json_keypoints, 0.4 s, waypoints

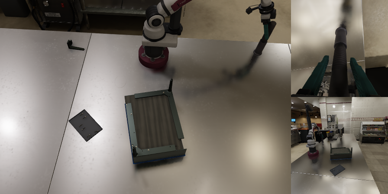R -83 599 148, 14 38 -91, -94 34 -1, 52. Camera 981 36 1108, -54 -5 -84, -8 100 0
{"arm": {"points": [-100.2, 553.1, 258.2, -49.3, 586.3, 148.6, -116.8, 610.9, 148.3]}}

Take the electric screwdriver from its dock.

{"arm": {"points": [-98.3, 558.6, 247.4, -47.7, 592.2, 137.9, -115.1, 616.8, 137.8]}}
